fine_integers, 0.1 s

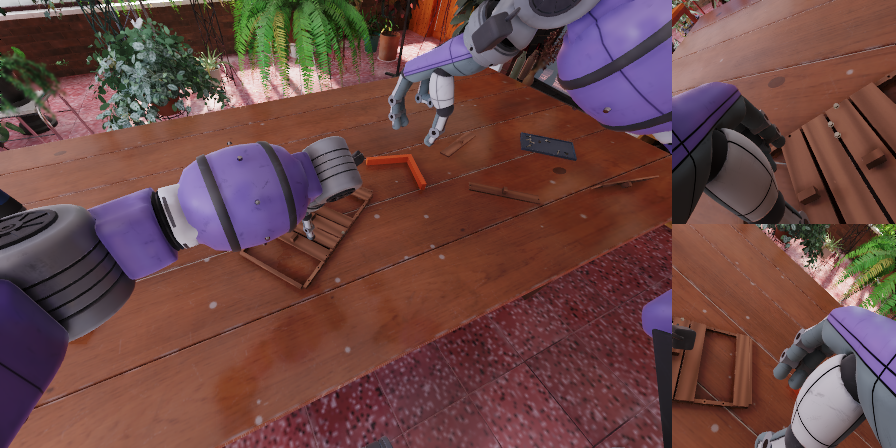R 485 -300 253, 0 0 -100, 98 21 0, 48, tips 15 15 124, 24 78 125, 6 78 125, -10 40 66. L 532 -84 62, 2 -1 -100, -80 -60 -1, 64, tips 15 -1 126, 17 -94 127, 4 -67 117, -11 -50 105. Base. Head -23 50. Camera 176 -30 479, 59 -25 -77, -39 -92 0
48473,-29979,25288,19758,24401,15,4775,1507,1534,12412,2383,7825,12514,640,7793,12471,-988,4016,6566,53182,-8390,6250,-28110,13973,-374,6386,1488,-144,12647,1734,-9367,12723,392,-6692,11736,-1131,-4969,10533,0,0,0,-4039,8727

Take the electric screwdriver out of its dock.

48472,-29979,25285,19756,24402,14,4743,1511,1578,12412,2382,7840,12515,638,7797,12467,-990,3994,6550,53180,-8389,6253,-28109,13973,-373,9600,1489,1192,12330,2054,-10579,12426,415,-10442,12581,-1231,-10254,12253,-4,9,0,-4031,8727
